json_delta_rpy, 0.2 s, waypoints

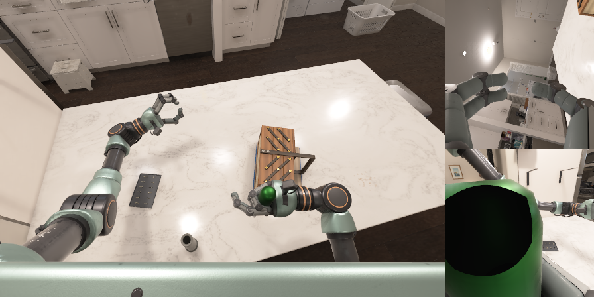R 292 -33 322, 1 100 0, 100 -1 0, 0, tips 0 5 137, 12 -31 61, -12 -32 62. L 665 153 275, 49 -85 17, 2 -19 -98, 29, tips 0 24 129, 12 -23 130, -12 -23 130. Base. Head 0 56. Camera 127 -8 785, 56 1 -83, 0 -100 -1

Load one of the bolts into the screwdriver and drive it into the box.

{"right": {"position": {"x": -1.9, "y": 5.0, "z": 1.2}, "rotation": {"roll": -0.8, "pitch": -0.1, "yaw": 0.0}, "thumb": {"thumb_x": 0.0, "thumb_y": 12.8, "thumb_z": -6.6}, "index": {"index_x": 0.0, "index_y": 43.0, "index_z": -40.0}, "middle": {"middle_x": 0.0, "middle_y": 42.1, "middle_z": -42.5}}, "left": {"position": {"x": -1.9, "y": 5.0, "z": 0.4}, "rotation": {"roll": -0.3, "pitch": -0.1, "yaw": 0.0}, "grip": 0.24, "thumb": {"thumb_x": 0.0, "thumb_y": -0.4, "thumb_z": 0.1}, "index": {"index_x": 0.0, "index_y": 0.6, "index_z": -0.1}, "middle": {"middle_x": 0.0, "middle_y": 0.3, "middle_z": -0.1}}, "base": {"forward": 0.0, "left": -0.3, "turn_left": 0.0}, "head": {"pan": 0.0, "tilt": 0.1}}
